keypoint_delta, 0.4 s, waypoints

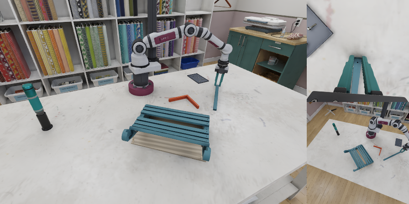R 457 548 1034, 0 100 0, 94 0 -35, 19. Camera 564, 0 56 83, 100 0 0

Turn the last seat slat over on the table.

R500502500489499504512499496
